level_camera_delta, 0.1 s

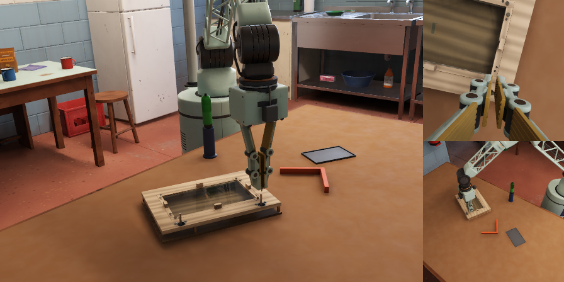R 96 486 1013, 0 100 1, 90 0 44, 6. Base. Camera 574, -2 35 94, 100 5 0

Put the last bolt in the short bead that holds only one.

R497500505500500500494
